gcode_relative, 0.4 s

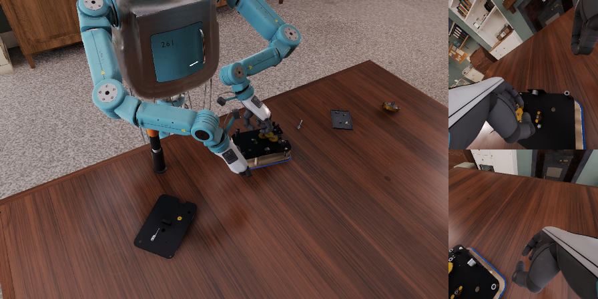R 578 -14 868, -33 55 -77, 91 -4 -42, 7, tips 18 31 107, 18 62 108, 7 44 74. L 480 109 864, 1 0 -100, -85 -53 -1, 9, tips 17 -30 106, 18 -64 107, 7 -43 74. Base. Camera 1174 -472 1698, -59 38 -72, 54 84 0

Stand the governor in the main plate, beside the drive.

T1 G91 G1 X0.0 Y0.0 Z0.0 A0.0 B0.0 C0.0 S7.1
T2 G91 G1 X0.5 Y0.1 Z0.3 A-0.5 B-0.7 C-16.0 S9.3
